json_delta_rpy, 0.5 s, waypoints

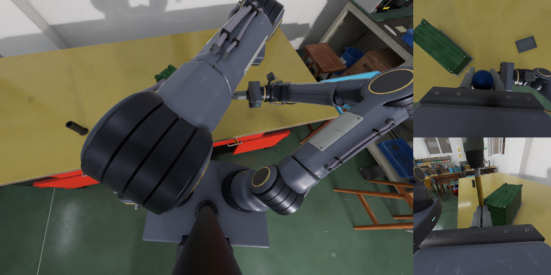R 450 -92 970, 0 99 -15, 100 0 0, 2. L 456 -82 1115, 47 0 -88, 0 -100 0, 35. Base. Camera 31 1 1469, 39 2 -92, 5 -100 0

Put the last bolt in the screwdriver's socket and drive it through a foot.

{"right": {"position": {"x": 0.0, "y": -0.1, "z": -0.9}, "rotation": {"roll": 0.0, "pitch": 0.0, "yaw": -0.1}, "grip": 0.09}, "left": {"position": {"x": -0.3, "y": 0.0, "z": 0.4}, "rotation": {"roll": 0.0, "pitch": 0.1, "yaw": 0.0}, "grip": 0.00}}
